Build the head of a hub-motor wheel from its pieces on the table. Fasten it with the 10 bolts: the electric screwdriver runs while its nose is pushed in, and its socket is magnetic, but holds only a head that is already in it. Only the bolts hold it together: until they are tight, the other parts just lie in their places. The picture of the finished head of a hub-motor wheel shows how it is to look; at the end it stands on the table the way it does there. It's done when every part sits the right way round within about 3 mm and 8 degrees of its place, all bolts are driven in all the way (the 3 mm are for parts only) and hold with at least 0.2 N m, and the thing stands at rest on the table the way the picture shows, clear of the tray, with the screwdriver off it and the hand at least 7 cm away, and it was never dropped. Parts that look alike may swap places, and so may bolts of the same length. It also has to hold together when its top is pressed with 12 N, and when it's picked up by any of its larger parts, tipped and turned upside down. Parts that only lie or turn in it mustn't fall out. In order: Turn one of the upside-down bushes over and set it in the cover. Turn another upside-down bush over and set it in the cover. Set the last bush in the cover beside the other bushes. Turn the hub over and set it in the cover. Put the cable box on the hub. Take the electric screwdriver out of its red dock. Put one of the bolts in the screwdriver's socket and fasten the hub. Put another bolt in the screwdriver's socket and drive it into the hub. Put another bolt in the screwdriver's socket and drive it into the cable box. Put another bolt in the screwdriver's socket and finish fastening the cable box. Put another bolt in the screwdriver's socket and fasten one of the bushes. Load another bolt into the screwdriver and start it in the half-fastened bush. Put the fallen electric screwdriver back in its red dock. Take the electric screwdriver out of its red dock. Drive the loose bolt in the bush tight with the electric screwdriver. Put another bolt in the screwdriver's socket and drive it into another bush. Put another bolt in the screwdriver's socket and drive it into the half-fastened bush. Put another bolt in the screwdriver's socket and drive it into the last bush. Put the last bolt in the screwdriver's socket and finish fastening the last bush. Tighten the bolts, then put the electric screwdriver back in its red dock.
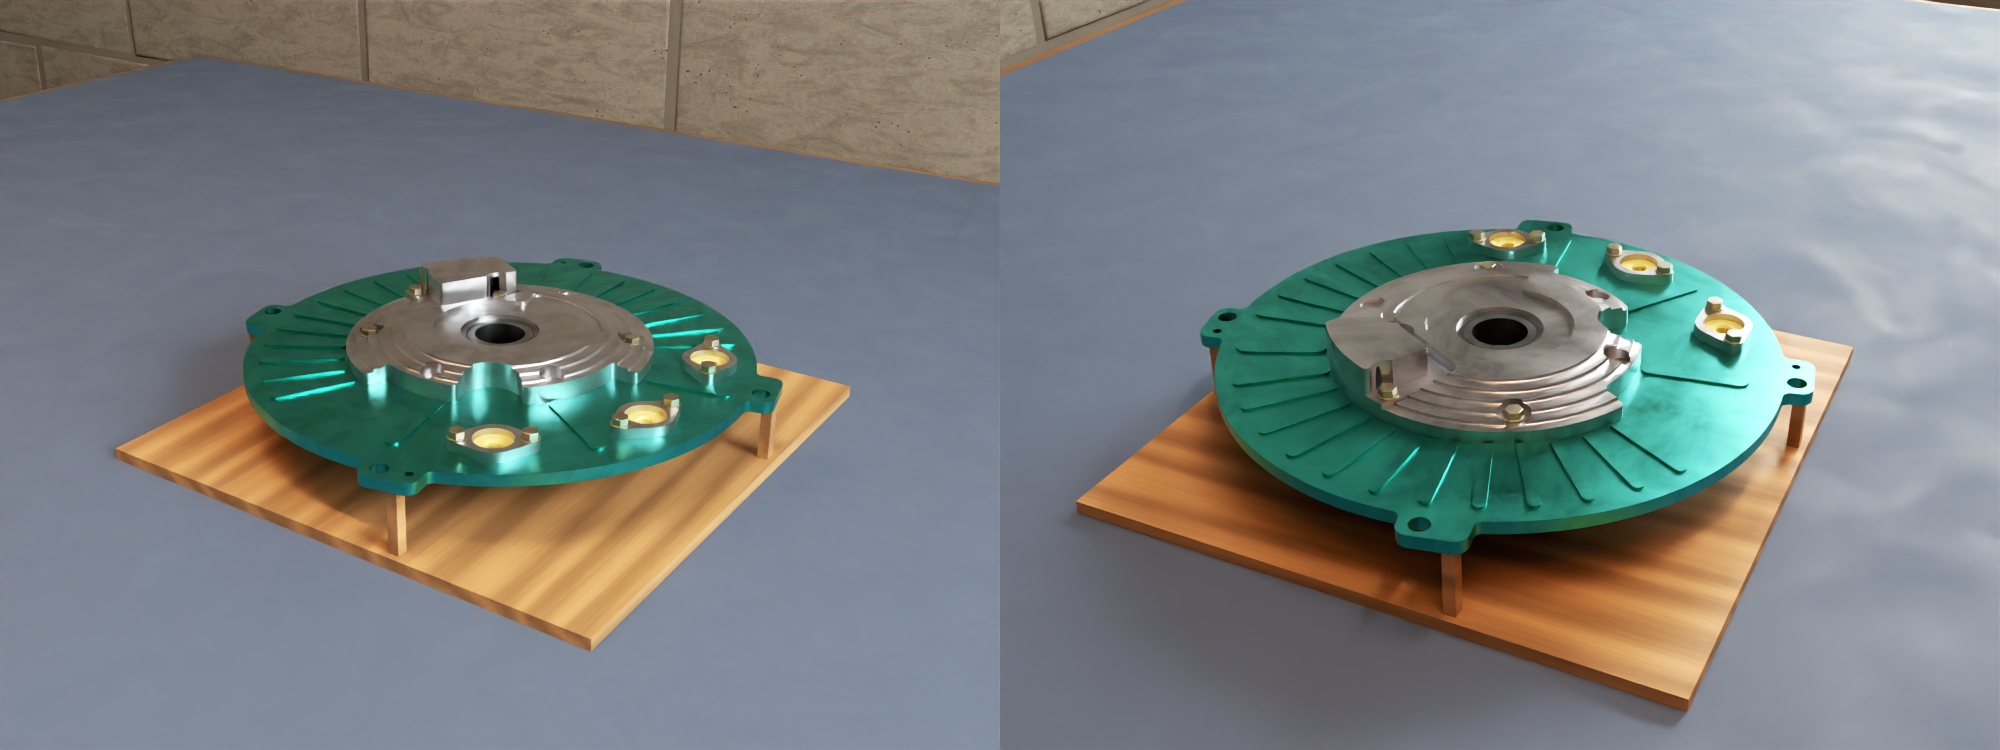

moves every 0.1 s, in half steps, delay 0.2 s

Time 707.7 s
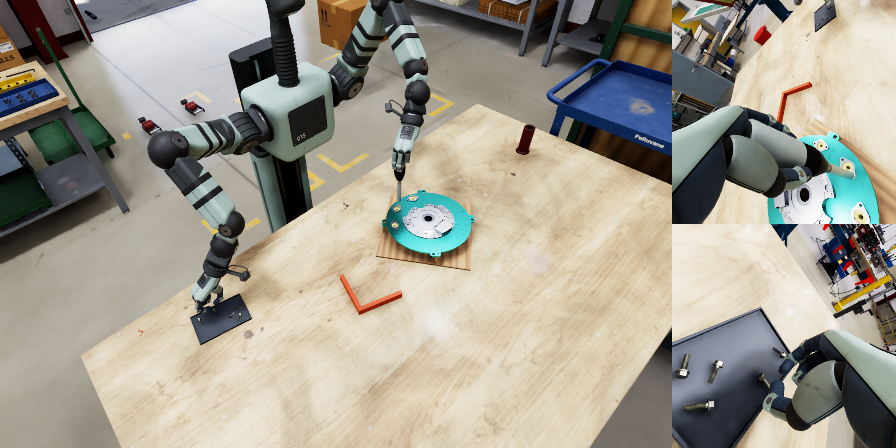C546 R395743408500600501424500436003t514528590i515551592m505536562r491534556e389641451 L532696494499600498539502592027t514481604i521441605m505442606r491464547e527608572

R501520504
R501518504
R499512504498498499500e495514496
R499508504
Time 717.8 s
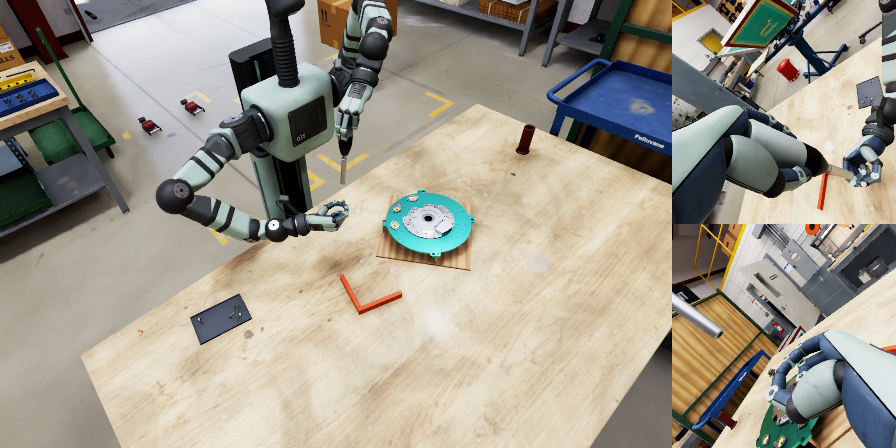C546 R490699459571484569570500428000t516535590i516545592m506538553r492536547e384672445 L494645463485598488538517591027t513481604i521441605m505442606r491464547e512605563

hold
hold
hold
hold
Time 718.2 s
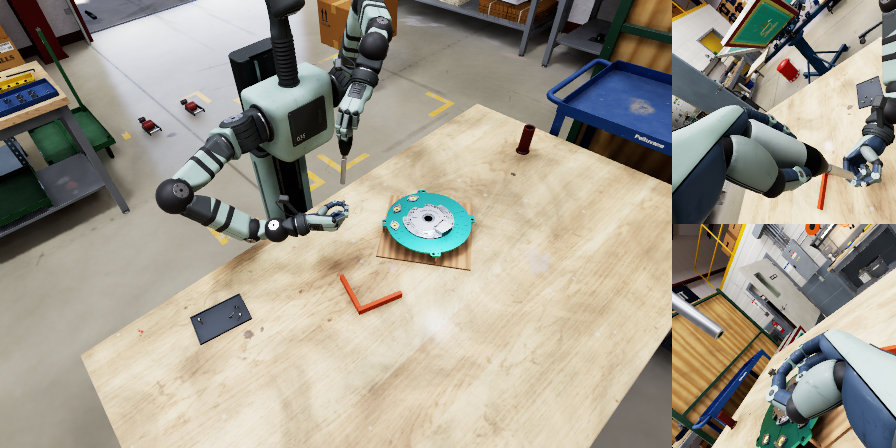C546 R490699459571484569570500428000t516535590i516545591m506538553r492536547e384672445 L494645463485598488538517591027t513481604i521441605m505442606r491464547e512605563

hold
Lt504470489
hold
hold
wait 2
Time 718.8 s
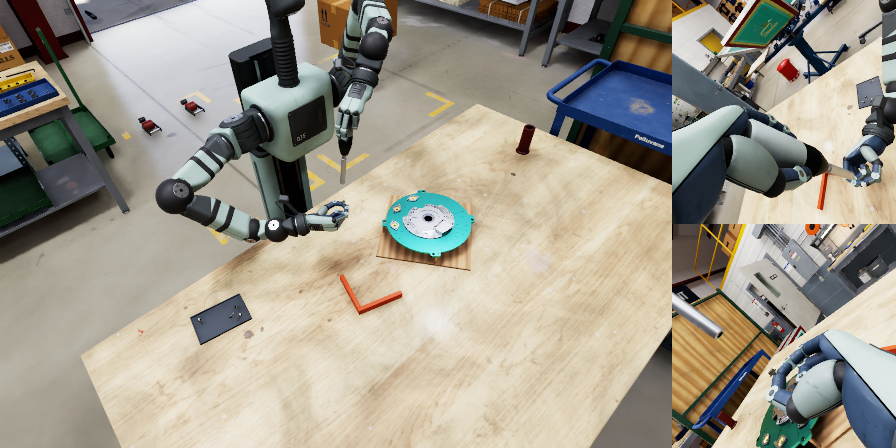C546 R490699459571484569570500428000t516535590i516545591m506538553r492536547e384672445 L494645463485598488538517591027t514481604i521441605m505442606r491464547e512605563

hold
Lt502471489
hold
hold
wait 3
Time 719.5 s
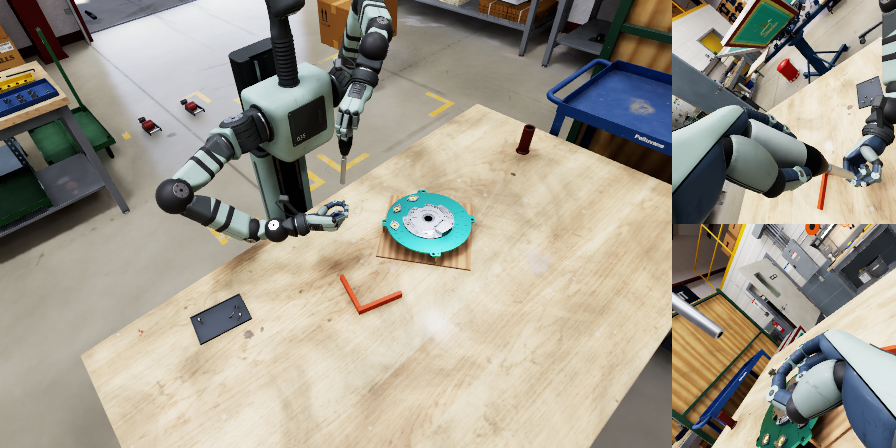C546 R490699459571484569570500428000t516535590i516545591m506538553r492536547e384672445 L494645463485598488538517591027t514481604i521441605m505442606r491464547e512605563

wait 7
L501498504
L499502504
R499498504502500501500 L499508502
R499498504506500500500 L502516501
R499498504507500498500 L504522501
R499498504507500498500 L504526501
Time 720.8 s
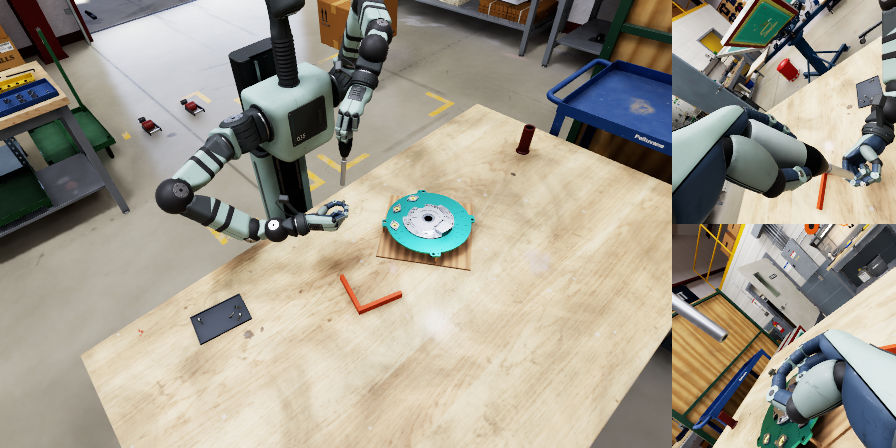C546 R490699459571483569570501428000t516535590i516545591m506538553r492536547e384672445 L494647463485598488538517591027t514481604i521441605m505442606r491464547e512605563

R499500504509500499500 L504526501
R501498504509500499500t501508496 L502524501499498502500
R501498504507500498500 L500520500
R501498504504498499500 L500512500
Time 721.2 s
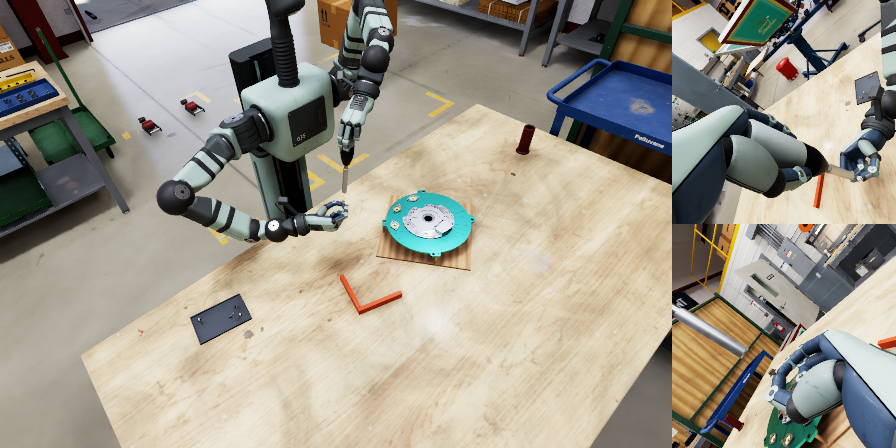C546 R490699459571478567570505429000t516535590i516545591m506538553r492536547e384673445 L495653462485598488537517591027t514481604i521441605m505442606r491464547e513605562

R501498503503500499500 L499506502
hold
R499498502500500500500
hold
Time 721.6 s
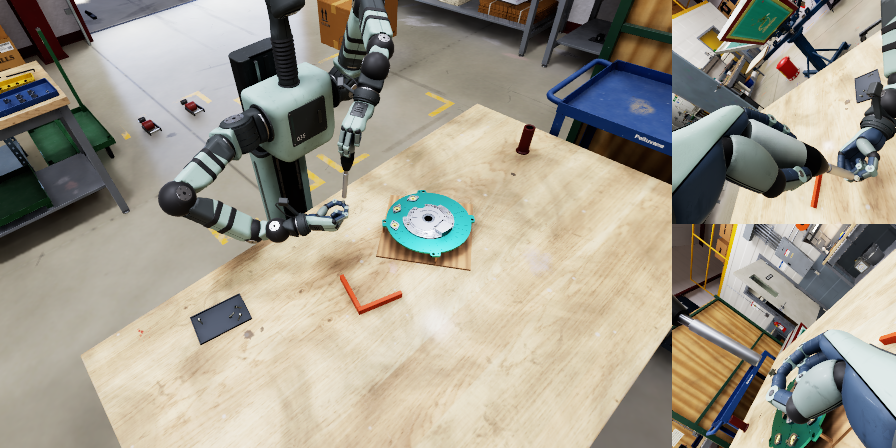C546 R490699459570475567570507429000t516535590i516545591m506538553r492536547e385673444 L495657462484598488537517591027t514481604i521441605m505442606r491464547e513605561

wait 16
Rt500508496
hold
hold
hold
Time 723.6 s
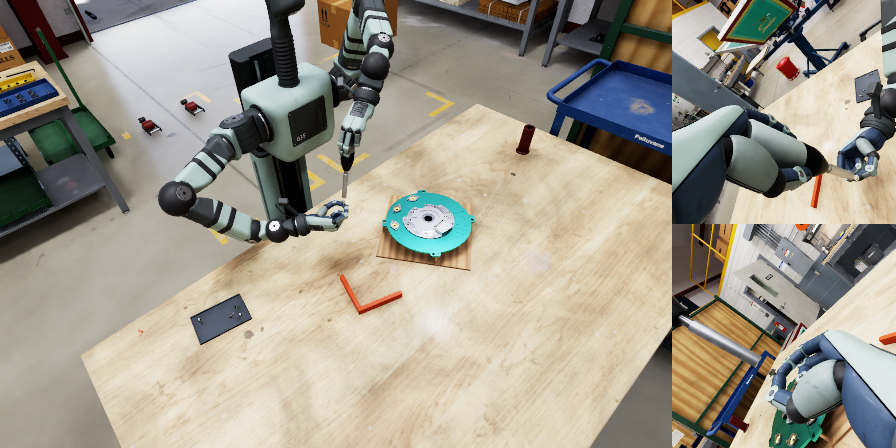C546 R490699459570475567570507429000t516535590i516545591m506538553r492536547e385673444 L495656462484598488537517591027t514481604i521441605m505442606r491464547e513605561

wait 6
Ri503488490
hold
L503498503
L506502502503502503500
L511508499504502508500
L515514499505502510500
R501496504 L513512500504502508500
